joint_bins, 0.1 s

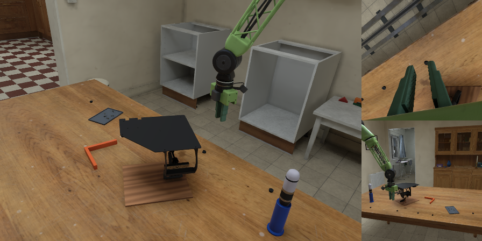R joints 11 40 113 0 28 -53, 775 -135 140, -2 0 -100, -68 74 2, 23. Torso joints 651. Base. Camera 708 815 643, 20 -85 -48, -96 -26 5

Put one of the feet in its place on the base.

125 134 126 128 124 121 56 128 128 128 128
